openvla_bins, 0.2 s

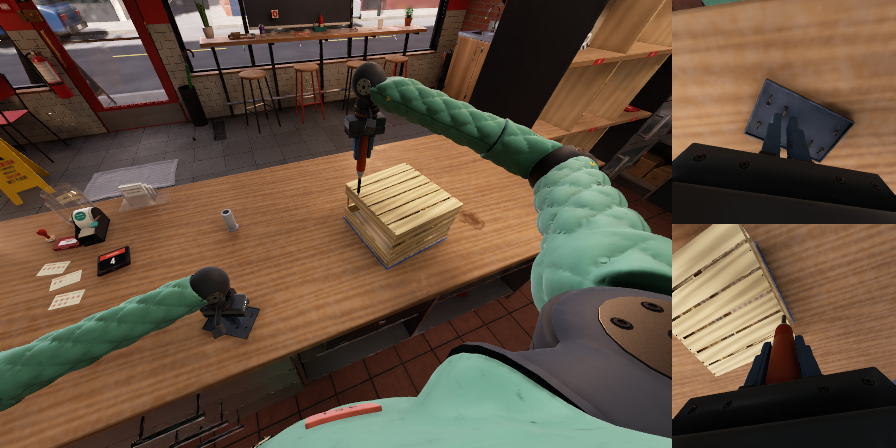R 84 -222 772, -1 69 73, -96 20 -20, 31. L -302 290 729, 0 69 72, -100 2 -2, 9. Base. Head -21 46. Camera 1523, 0 -69 -72

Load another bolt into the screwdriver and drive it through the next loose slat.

128 127 128 128 128 128 48 128 128 128 128 128 128 22 128 128 128 128 128
